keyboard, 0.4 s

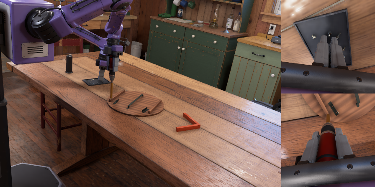R -93 458 1391, 6 99 -16, 75 -15 -65, 31. L -178 613 1653, -11 99 -2, 17 0 -99, 8. Base. Camera 639, 5 38 92, 99 -12 0

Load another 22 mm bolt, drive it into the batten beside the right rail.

R> a12 f6 w24 k9 l3 x31
